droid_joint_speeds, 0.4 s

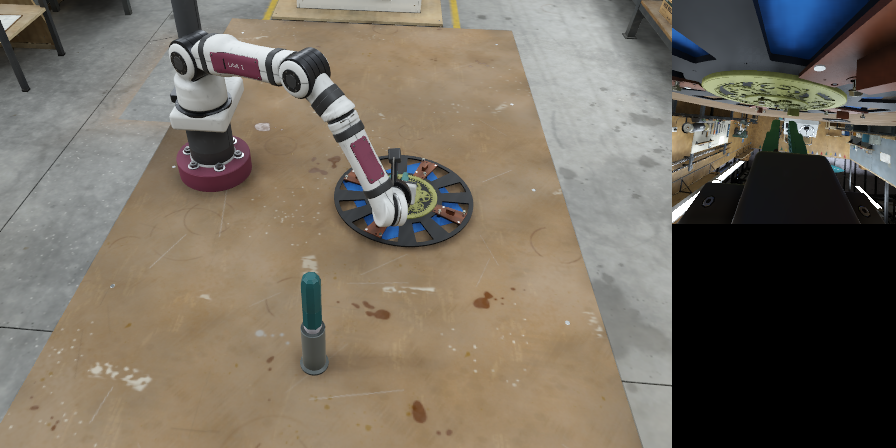R joints 33 73 70 23 103 -1, 435 -41 806, 10 91 -40, -99 10 -1, 12. Camera 385 -996 1563, -7 72 -69, 100 10 0

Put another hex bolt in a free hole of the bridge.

[0.00, 0.00, -0.02, -0.02, 0.02, 0.00, 0.68]
